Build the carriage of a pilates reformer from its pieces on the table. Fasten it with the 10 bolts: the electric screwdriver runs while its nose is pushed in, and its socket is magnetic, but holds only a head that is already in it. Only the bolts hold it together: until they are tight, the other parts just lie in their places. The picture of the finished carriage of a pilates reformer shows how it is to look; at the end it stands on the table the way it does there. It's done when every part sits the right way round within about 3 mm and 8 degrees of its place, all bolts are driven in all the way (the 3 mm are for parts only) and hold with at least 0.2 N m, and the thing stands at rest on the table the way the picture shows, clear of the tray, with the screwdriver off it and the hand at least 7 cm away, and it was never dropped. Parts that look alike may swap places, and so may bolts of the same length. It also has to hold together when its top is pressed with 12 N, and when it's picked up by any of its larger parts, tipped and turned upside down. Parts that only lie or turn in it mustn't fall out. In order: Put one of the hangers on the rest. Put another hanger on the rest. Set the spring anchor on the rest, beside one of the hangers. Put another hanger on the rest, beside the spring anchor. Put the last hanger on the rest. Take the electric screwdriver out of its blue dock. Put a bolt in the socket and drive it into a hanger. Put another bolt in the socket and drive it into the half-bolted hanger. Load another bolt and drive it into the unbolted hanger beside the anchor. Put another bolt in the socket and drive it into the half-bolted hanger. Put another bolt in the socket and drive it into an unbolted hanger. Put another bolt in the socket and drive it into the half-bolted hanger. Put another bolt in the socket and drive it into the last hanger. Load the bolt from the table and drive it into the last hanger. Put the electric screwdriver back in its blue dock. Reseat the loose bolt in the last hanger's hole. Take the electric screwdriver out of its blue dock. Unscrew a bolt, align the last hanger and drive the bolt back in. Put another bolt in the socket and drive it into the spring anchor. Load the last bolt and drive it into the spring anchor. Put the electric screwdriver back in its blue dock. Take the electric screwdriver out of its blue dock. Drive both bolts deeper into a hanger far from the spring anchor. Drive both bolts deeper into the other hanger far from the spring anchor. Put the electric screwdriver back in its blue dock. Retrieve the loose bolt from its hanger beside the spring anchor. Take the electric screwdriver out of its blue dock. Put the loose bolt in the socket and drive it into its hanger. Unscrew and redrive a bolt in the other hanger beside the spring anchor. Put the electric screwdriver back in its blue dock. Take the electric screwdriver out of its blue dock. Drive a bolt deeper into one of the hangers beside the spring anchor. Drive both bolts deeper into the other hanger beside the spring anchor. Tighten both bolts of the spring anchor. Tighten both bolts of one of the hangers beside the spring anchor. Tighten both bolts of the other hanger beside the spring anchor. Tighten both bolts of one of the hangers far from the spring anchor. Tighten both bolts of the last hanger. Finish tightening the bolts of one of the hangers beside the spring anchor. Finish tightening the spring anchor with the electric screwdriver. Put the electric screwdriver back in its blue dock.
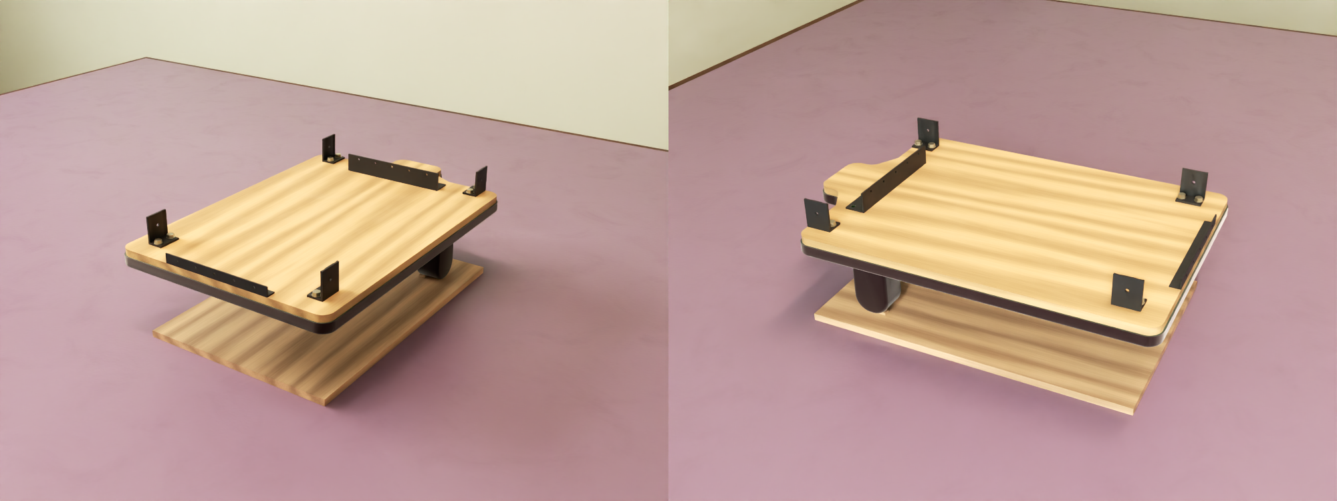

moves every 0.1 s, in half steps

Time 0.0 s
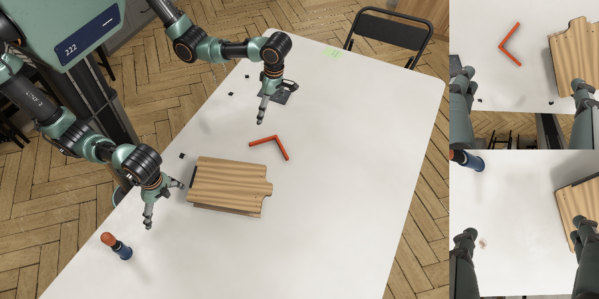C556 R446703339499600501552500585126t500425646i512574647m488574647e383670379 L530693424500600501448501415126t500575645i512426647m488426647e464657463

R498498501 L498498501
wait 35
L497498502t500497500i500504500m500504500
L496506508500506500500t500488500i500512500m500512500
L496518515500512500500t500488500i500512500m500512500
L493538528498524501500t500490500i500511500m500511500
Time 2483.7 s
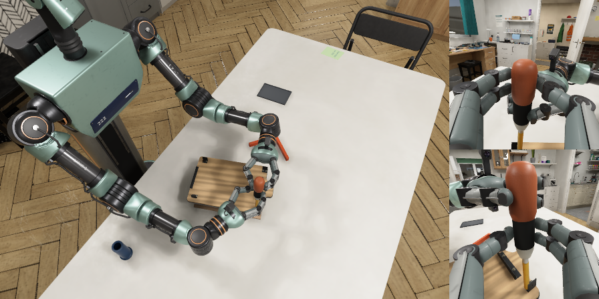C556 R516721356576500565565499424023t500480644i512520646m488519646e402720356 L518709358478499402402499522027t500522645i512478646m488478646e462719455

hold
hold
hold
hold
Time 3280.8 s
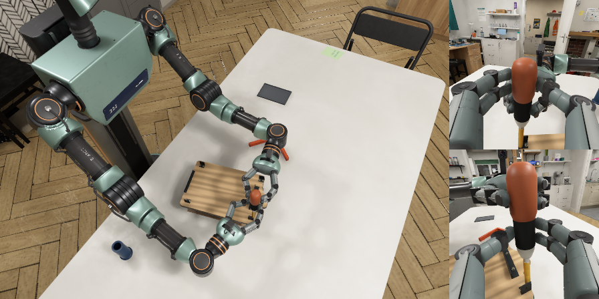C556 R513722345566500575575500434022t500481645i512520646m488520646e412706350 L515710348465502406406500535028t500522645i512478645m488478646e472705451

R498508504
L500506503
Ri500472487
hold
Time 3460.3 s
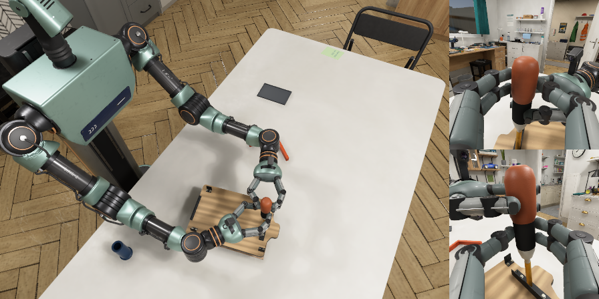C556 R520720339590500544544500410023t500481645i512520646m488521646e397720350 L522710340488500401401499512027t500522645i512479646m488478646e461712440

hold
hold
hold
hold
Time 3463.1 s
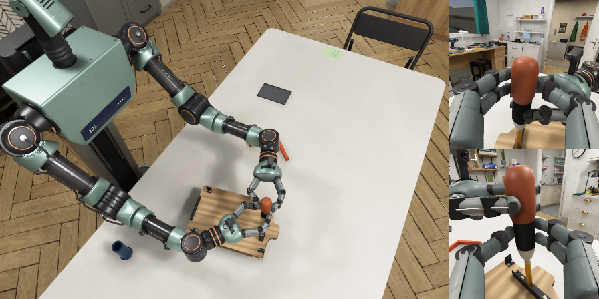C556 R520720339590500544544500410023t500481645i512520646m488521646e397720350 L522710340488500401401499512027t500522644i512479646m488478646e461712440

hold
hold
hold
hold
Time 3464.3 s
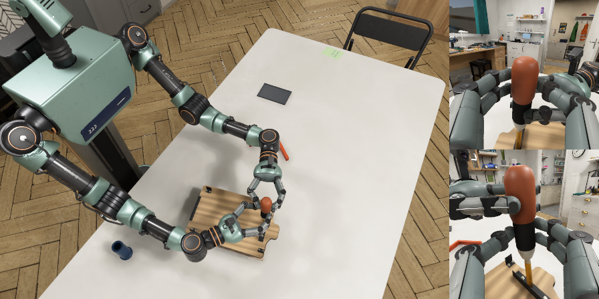C556 R520720339590500544544500410023t500481645i512520646m488520646e397720350 L522710340488500401401499512027t500522644i512479646m488478646e461712440

hold
hold
hold
hold
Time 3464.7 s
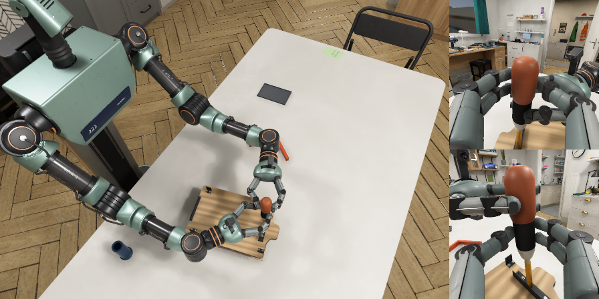C556 R520720339590500544544500410023t500481645i512520646m488520646e397720350 L522710340488500401401499512027t500522644i512479646m488478646e461712440

hold
hold
hold
hold
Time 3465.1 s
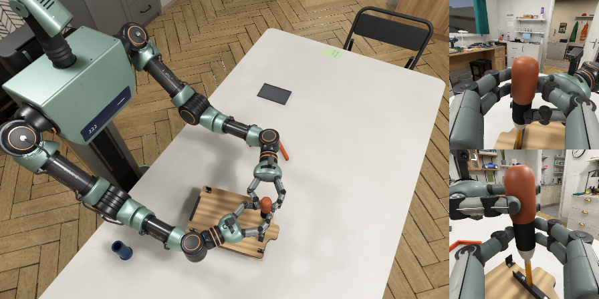C556 R520720339590500544544500410023t500481645i512520646m488520646e397720350 L522710340488500401401499512027t500522644i512479646m488478646e461712440

hold
hold
hold
hold
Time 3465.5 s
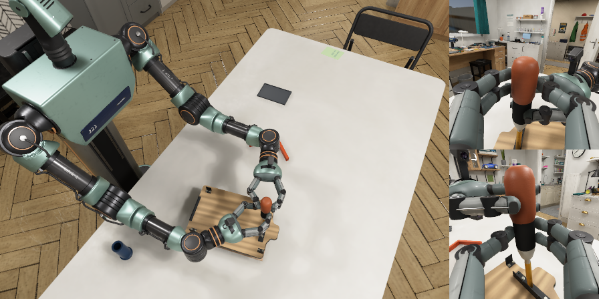C556 R520720339590500544544500410023t500481645i512520646m488520646e397720350 L522710340488500401401499512027t500522644i512479646m488478646e461712440

hold
hold
hold
hold
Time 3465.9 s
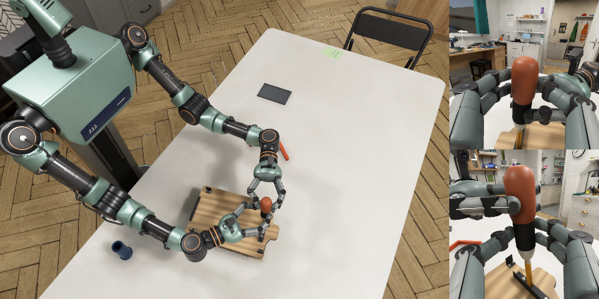C556 R520720339590500544544500410023t500481645i512520646m488520646e397720350 L522710340488500401401499512027t500522644i512479646m488478646e461712440

hold
hold
hold
hold
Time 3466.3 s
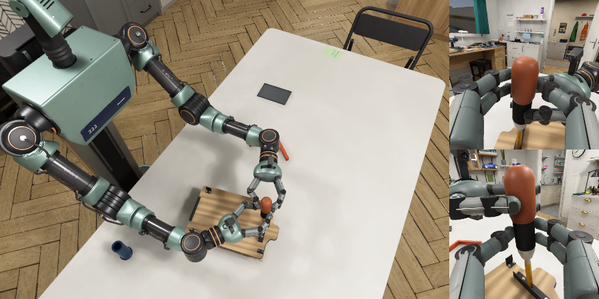C556 R520720339590500544544500410023t500481645i512520646m488520646e397720350 L522710340488500401401499512027t500522644i512479646m488478646e461712440

hold
hold
hold
hold
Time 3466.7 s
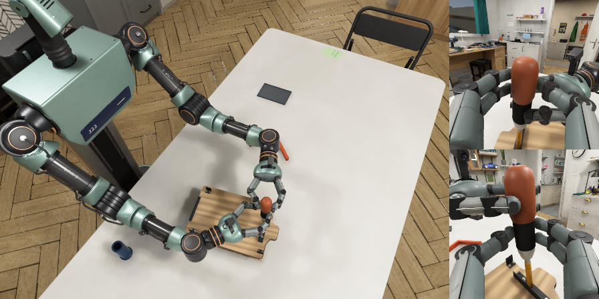C556 R520720339590500544544500410023t500481645i512520646m488520646e397720350 L522710340488500401401499512027t500522644i512479646m488478646e461712440

hold
hold
hold
R494496502 L495496504
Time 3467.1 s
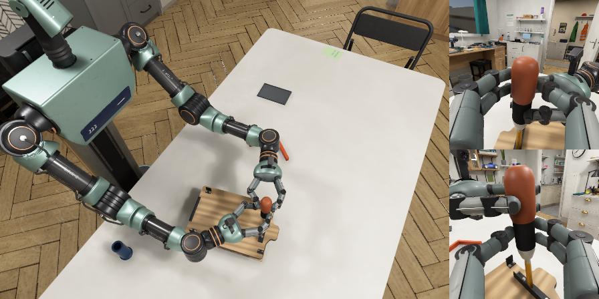C556 R520720339590500544544500410023t500481645i512520646m488520646e397720350 L522710340488500401401499512027t500522644i512479646m488478646e461712440

R490496503 L491496504
R485498503 L485496506
R482498506 L482498509
R476498508 L479496508
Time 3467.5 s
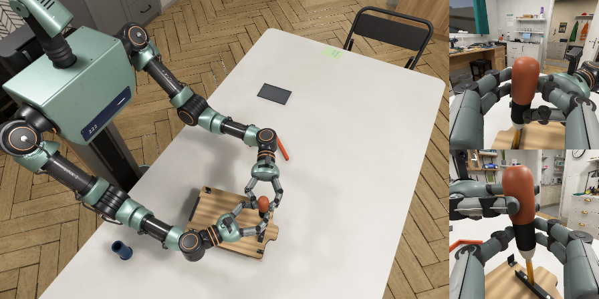C556 R519720339590499544544499410023t500481645i512519646m488521646e396722351 L520710341488500401401500512027t500522644i512479646m488478646e459714441

R472496509t500531485 L477496509
R469496508m500471486 L476496511i500523491
R469498508 L474496509
R473496507t500531484 L476496508
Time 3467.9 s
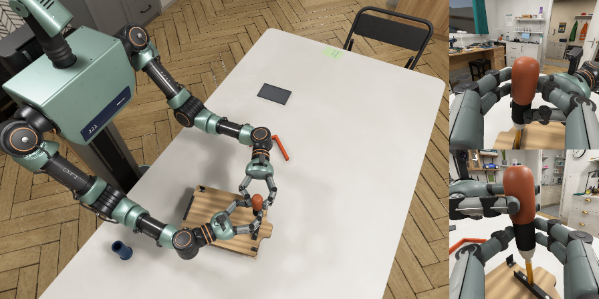C556 R514720341590499544544499410023t500481645i512520646m488521646e392725353 L515709342488500401401500512027t500522644i512479646m488478646e455718442

R473496507 L476498508
R472498509 L476498508
R470498510 L476498508
R472496509 L474498509
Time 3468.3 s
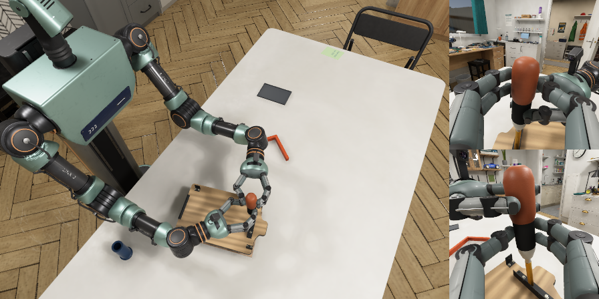C556 R509720342590500544544499410023t500481645i512520646m488521646e388728355 L511710344488500401401500512026t500522644i512479646m488478646e451721443

R475496506 L477498509
R475498506 L479496508
R473500507 L478496507
R472500509 L476496508
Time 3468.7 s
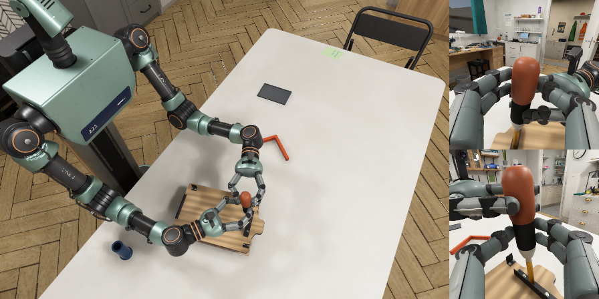C556 R506720343590499544544499410023t500481645i512519646m488521646e384730356 L507710345488500401401500512027t500522644i512480646m488478646e447724444

R469498508 L474496509
R469498508 L474496509
R473498507 L476496508
R478498507 L479496508
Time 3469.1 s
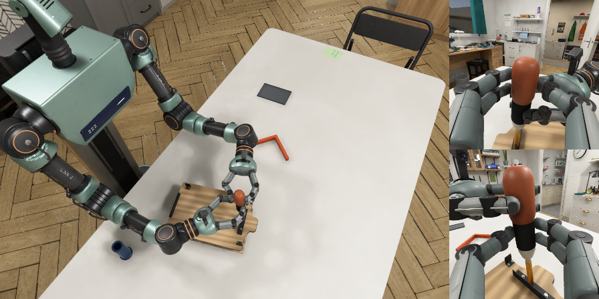C556 R501720345590499544544500410023t500481645i512519646m488521646e380732358 L502710346488500401401500512026t500522644i512479646m488478646e443726445

R479498505 L482496506
R484500505 L486498505
R486500505 L491498504
hold
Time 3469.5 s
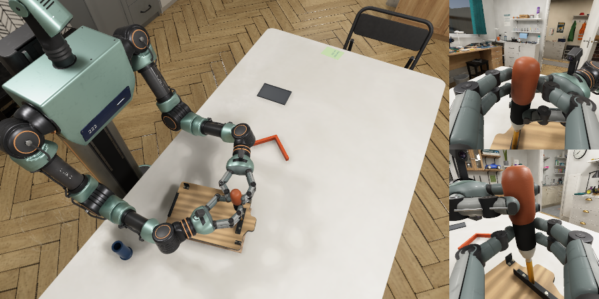C556 R499720346590499544544499410023t500481645i512519646m488521646e378733359 L500710347488500401401500512026t500522644i512480646m488478646e441728446

hold
hold
hold
hold
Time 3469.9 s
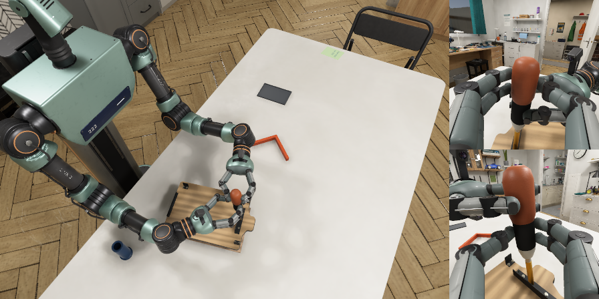C556 R499720346590499544544500410023t500481645i512519646m488521646e378733359 L500710347488500401401500512026t500522644i512479646m488478646e441728446

hold
L497496502500500500500
hold
hold
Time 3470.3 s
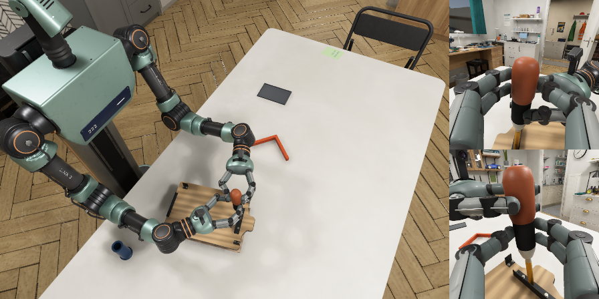C556 R499720346590499544544500410023t500480645i512519646m488521646e378733359 L500710347488500401401500512026t500522644i512479646m488478646e440728446

hold
hold
hold
hold
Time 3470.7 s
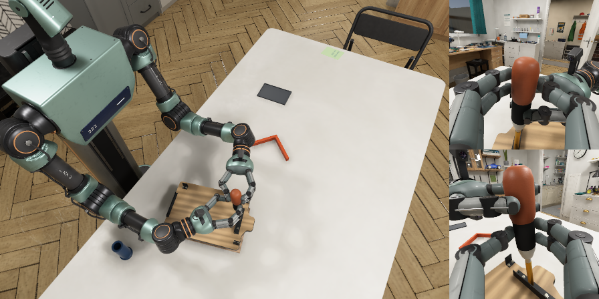C556 R499720346590499544544500410023t500480645i512519646m488521646e378733359 L500710347488500401401500512026t500522644i512479646m488478646e440728446

hold
hold
hold
R496498501
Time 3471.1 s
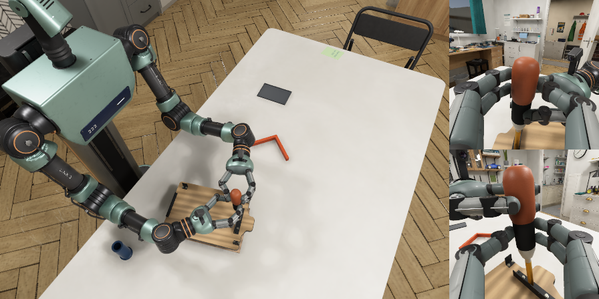C556 R499720346590499544544500410023t500480645i512519646m488521646e378733359 L500710347488500401401500512026t500522644i512479646m488478646e440728446

L498496501
hold
hold
hold
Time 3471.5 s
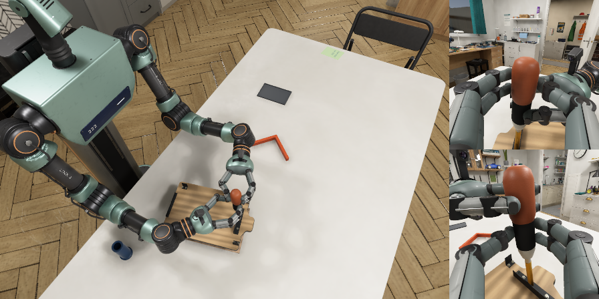C556 R499720346590499544544500410023t500480645i512519646m488521646e378733359 L500710347488500401401500512026t500522644i512479646m488478646e440728446

hold
hold
hold
hold
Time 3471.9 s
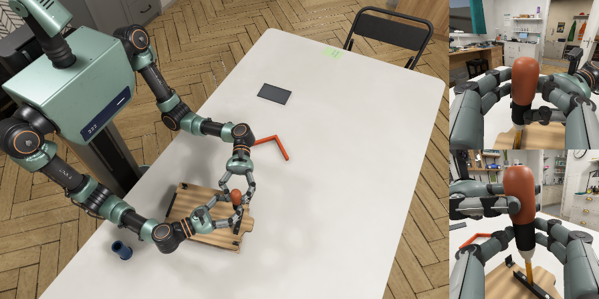C556 R498720346590499544544500410023t500480645i512519646m488521646e378733359 L500710347488500401401500512026t500522644i512479646m488478646e441728446

hold
hold
hold
hold
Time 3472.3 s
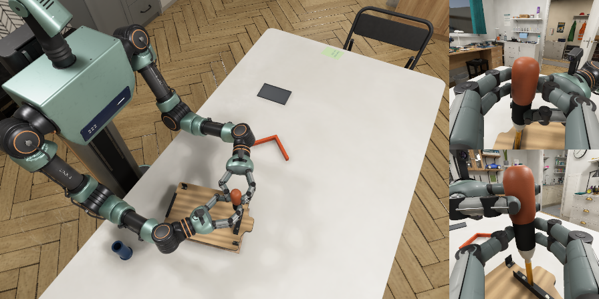C556 R498720346590499544544500410023t500480645i512519646m488521646e378733359 L500710347488500401401500512026t500522644i512479646m488478646e441728446

hold
hold
hold
hold
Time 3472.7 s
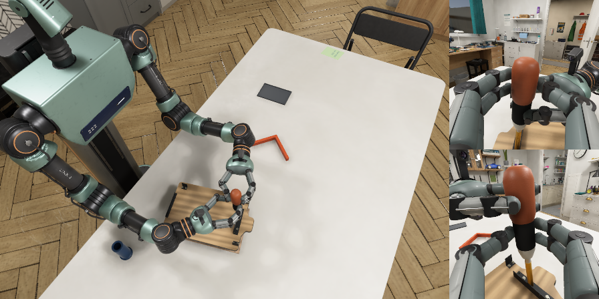C556 R498720346590500544544500410023t500480645i512519646m488521646e378733359 L500710347488500401401500512026t500522644i512479646m488478646e441728446

hold
hold
hold
hold
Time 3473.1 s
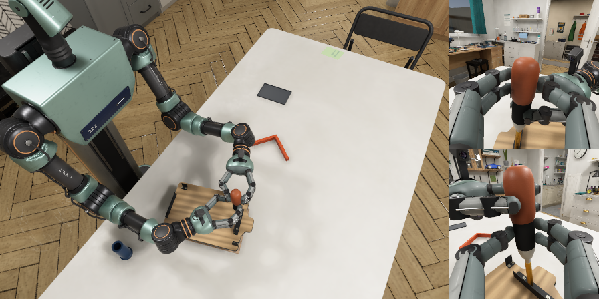C556 R498720346590500544544500410023t500480645i512519646m488520646e378733359 L500710347488500401401500512026t500522644i512479646m488478646e441728446

hold
hold
hold
hold
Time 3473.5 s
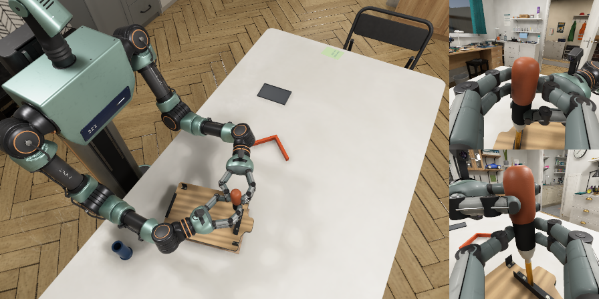C556 R498720346590500544544500410023t500480645i512519646m488520646e378733359 L500710347488500401401500512026t500522644i512479646m488478646e441728446

hold
hold
hold
hold
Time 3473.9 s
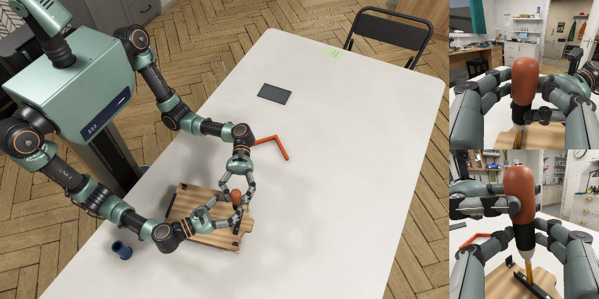C556 R498720346590500544544500410023t500480645i512519646m488520646e378733359 L500710347488500401401500512026t500522644i512479646m488478646e441728446

hold
hold
hold
hold
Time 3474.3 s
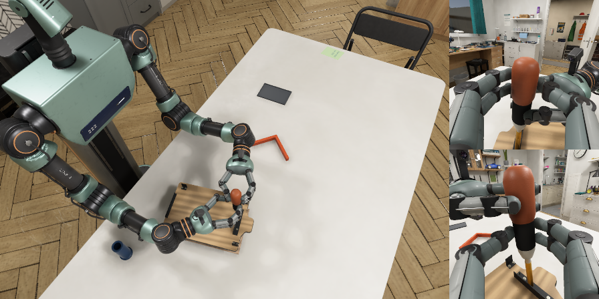C556 R498720346590500544544500410023t500480645i512519646m488520646e378733359 L500710347488500401401500512026t500522644i512479646m488478646e441728446

hold
hold
hold
hold
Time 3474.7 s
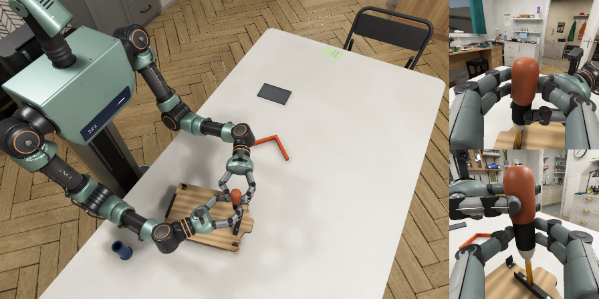C556 R498720346590500544544500410023t500480645i512519646m488520646e378733359 L500710347488500401401500512026t500522644i512479646m488478646e441728446

hold
Li500524490
hold
hold
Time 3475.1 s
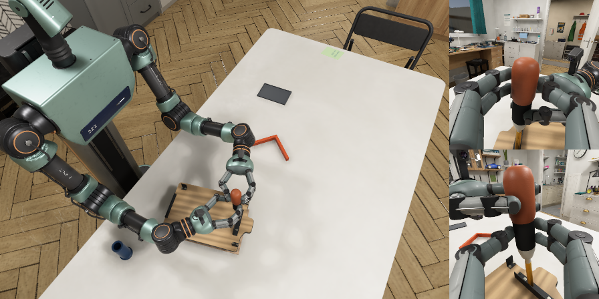C556 R498720346590500544544500410023t500480645i512519646m488520646e378733359 L500710347488500401401500512026t500522644i512479646m488478646e441728446

hold
R498498501 L498496501
R502498499 L503496500
R504494499 L506492501
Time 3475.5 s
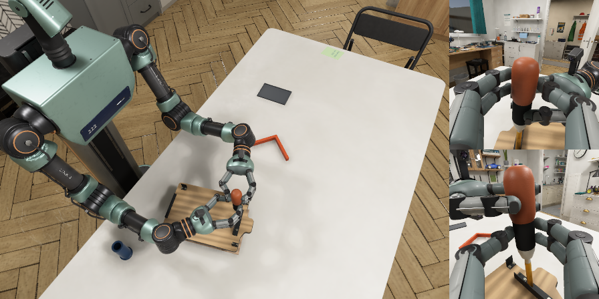C556 R499720345590500544544500410023t500480645i512519646m488520646e378733359 L500710347488500401401499512026t500522644i512479646m488478646e441727446

R507488500i500474488 L507486500m500526490
R507478500t500517494i500487495m500485495 L506478501
R502470499t500499500i500499500m500499500 L503470500
R500468500t500499500i500501500m500501500 L500466503
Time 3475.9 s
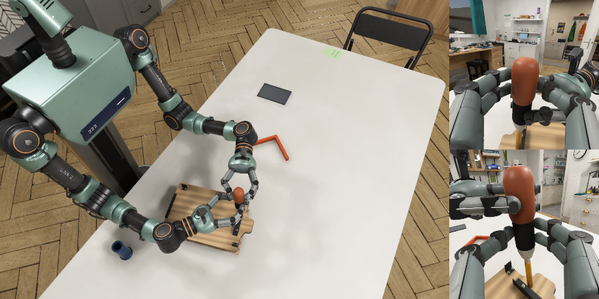C556 R500716345590500544544500410026t500478646i512520646m488521646e380732358 L502705346488500401401499512026t500522644i512479646m488478646e443726445

R498474501t500498500i500503500m500503500 L498472501
R498482501t500498500i500504500m500504500 L500482500
Rt500492499i500509500m500508500
Rt500489499i500510500m500511500 L498496501
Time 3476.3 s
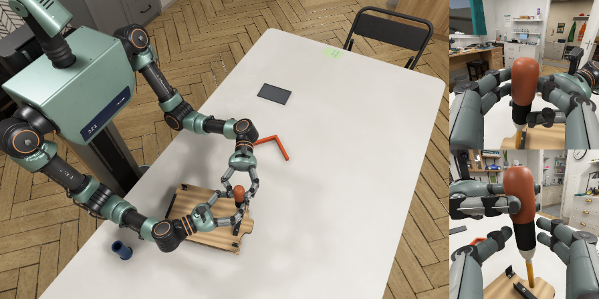C556 R500713345590500544544500410037t500473645i512526647m488527646e381731358 L502703346488500401401499512026t500522644i512479646m488478646e444725444

Rt500491500m500507500 L497496502
Ri500505500
hold
hold
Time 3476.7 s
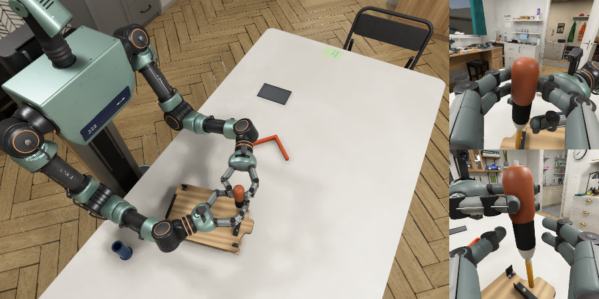C556 R500713345590500544544500410049t500466646i512532646m488532646e381731358 L502703346488500401401499512026t500522644i512479646m488478646e444726444

hold
Rm500501500
hold
hold
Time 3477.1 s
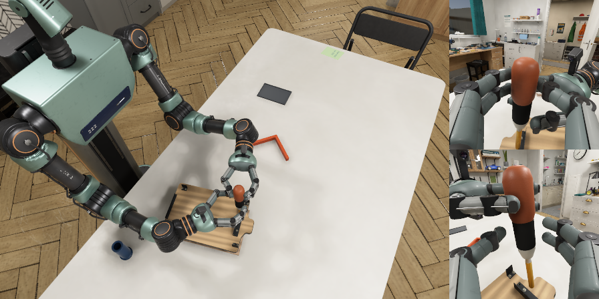C556 R500714345590500544544500410050t500466646i512533646m488533646e381731358 L502703346488500401401499512026t500522644i512479646m488478646e444726444

hold
hold
hold
hold
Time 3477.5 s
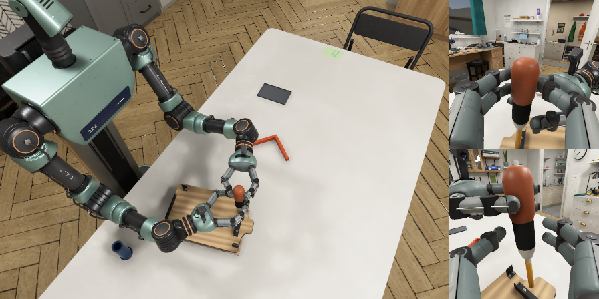C556 R500714345590500544544500410050t500466646i512533646m488533646e381731358 L502703346488500401401499512026t500522644i512479646m488478646e444726444

hold
hold
hold
hold
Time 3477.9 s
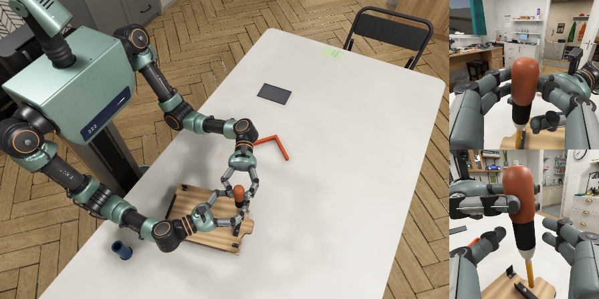C556 R500713345590500544544500410050t500466646i512533646m488533646e381731358 L502703346488500401401499512026t500522644i512479646m488478646e444726444

hold
hold
hold
hold
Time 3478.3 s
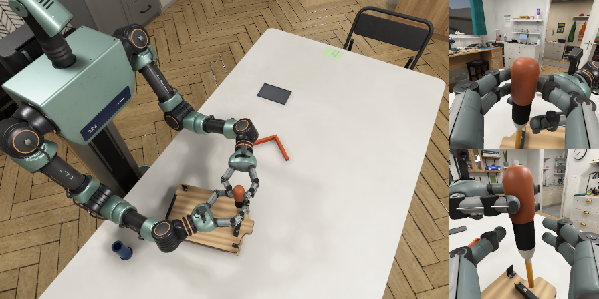C556 R500713345590500544544500410050t500466646i512533646m488533646e381731358 L502703346488500401401499512026t500522644i512479646m488478646e444726444

hold
hold
hold
hold
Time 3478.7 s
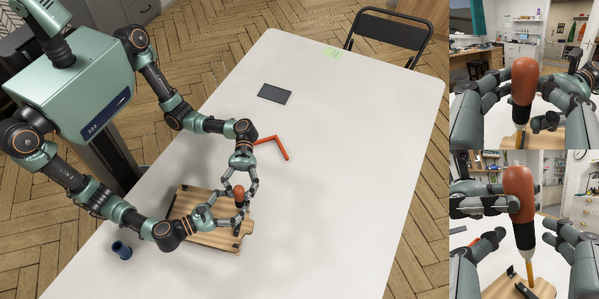C556 R500713345590500544544500410050t500466646i512533646m488533646e381731358 L502703346488500401401499512026t500522644i512479646m488478646e444726444

hold
hold
hold
hold
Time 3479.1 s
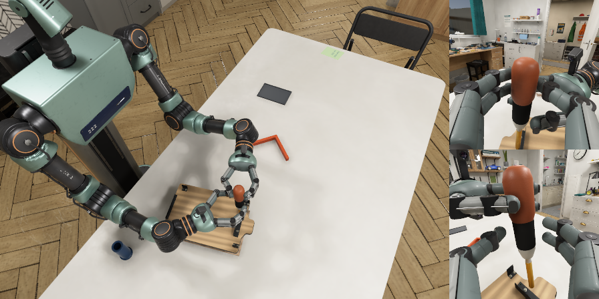C556 R500713345590500544544500410050t500466646i512533646m488533646e381731358 L502703346488500401401499512026t500522644i512479646m488478646e444726444

hold
hold
hold
hold
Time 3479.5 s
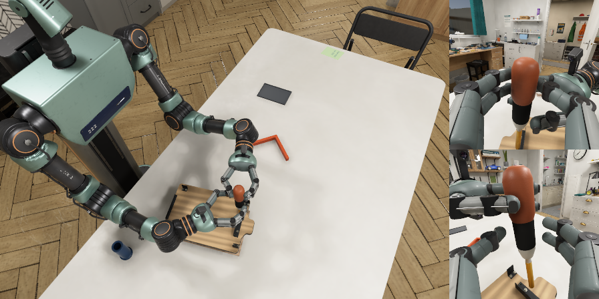C556 R500713345590500544544500410050t500466646i512533646m488533646e381731358 L502703346488500401401499512026t500522644i512479646m488478646e444726444

hold
hold
hold
hold
